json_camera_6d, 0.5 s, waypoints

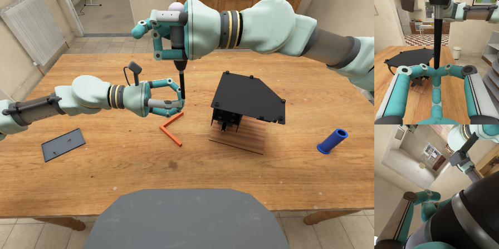R -93 -161 312, -100 3 1, 2 86 -51, 2, tips 0 0 136, -5 -3 83, 14 -16 80. L -8 -61 457, 99 5 9, 6 35 -93, 0, tips 0 6 133, 5 -5 133, -8 -5 132. Base. Camera 602, 0 -63 -77
{"right": {"position": [-0.093, -0.161, 0.312], "rotation": [0.026, 0.513, 0.858, 0.015, 0.858, -0.513], "gripper": 0.002, "thumb": [0.000, 0.000, 0.136], "index": [-0.005, -0.003, 0.083], "middle": [0.014, -0.016, 0.080]}, "left": {"position": [-0.008, -0.061, 0.457], "rotation": [0.079, -0.934, -0.348, 0.065, 0.354, -0.933], "gripper": 0.000, "thumb": [0.000, 0.006, 0.133], "index": [0.005, -0.005, 0.133], "middle": [-0.008, -0.005, 0.132]}, "base": [0.000, 0.000, 0.000]}

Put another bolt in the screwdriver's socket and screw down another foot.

{"right": {"position": [-0.093, -0.161, 0.311], "rotation": [0.012, 0.512, 0.859, 0.018, 0.859, -0.512], "gripper": 0.003, "thumb": [0.000, 0.000, 0.136], "index": [0.008, 0.018, 0.022], "middle": [-0.020, 0.002, 0.021]}, "left": {"position": [-0.008, -0.062, 0.456], "rotation": [0.079, -0.934, -0.349, 0.065, 0.354, -0.933], "gripper": 0.000, "thumb": [0.000, 0.002, 0.129], "index": [0.000, 0.000, 0.127], "middle": [0.000, 0.000, 0.127]}, "base": [0.000, 0.000, 0.000]}
